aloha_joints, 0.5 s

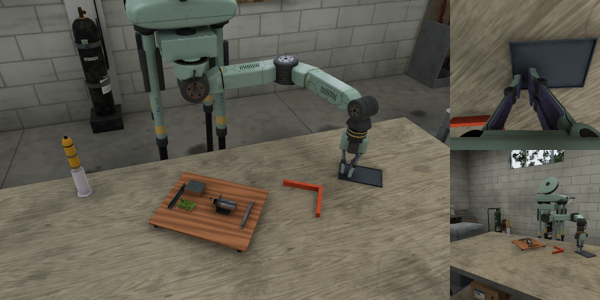R joints -87 96 93 76 83 88 -130, 626 460 29, 0 0 -100, 63 78 0, 12. Torso joints 589. Base. Camera 1392 -207 779, -78 22 -58, 28 96 -1
[-1.519, 1.673, 1.628, 1.328, 1.457, 1.541, -2.270, 0.10, 0.589, 0.000, 0.000, 0.000]

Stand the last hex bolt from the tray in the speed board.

[-1.518, 1.663, 1.638, 1.328, 1.465, 1.530, -2.272, 0.10, 0.589, 0.000, 0.000, 0.000]
